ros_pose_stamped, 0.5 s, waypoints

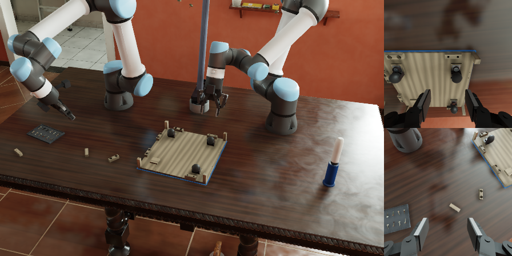R 524 -430 216, -41 23 -88, 49 87 0, 62. L 253 108 153, 36 -4 -93, 9 100 0, 56. Camera 1724 401 1075, -80 -20 -56, -25 97 1
right_pose: {position: {x: 0.5239, y: -0.4299, z: 0.2163}, orientation: {x: -0.248, y: -0.938, z: -0.060, w: 0.235}}
right_gripper: {position: 0.0622}
left_pose: {position: {x: 0.2529, y: 0.1080, z: 0.1527}, orientation: {x: 0.045, y: 0.982, z: -0.010, w: 0.185}}
left_gripper: {position: 0.0557}

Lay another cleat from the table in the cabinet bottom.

right_pose: {position: {x: 0.5154, y: -0.4178, z: 0.1370}, orientation: {x: -0.355, y: -0.861, z: -0.142, w: 0.336}}
left_pose: {position: {x: 0.2738, y: 0.2182, z: 0.1974}, orientation: {x: 0.043, y: 0.990, z: -0.003, w: 0.131}}
